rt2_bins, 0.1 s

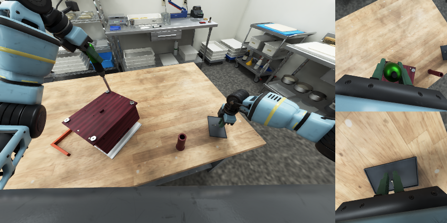R 539 -324 789, 0 0 -100, -99 16 0, 13. L 640 287 1137, 39 -21 -90, -50 -87 -1, 32. Base. Camera 172 -1 1347, 64 -1 -76, -1 -100 0

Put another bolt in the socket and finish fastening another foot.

0 128 128 128 128 128 128 225 128 128 128 128 128 128 255 128 128 128
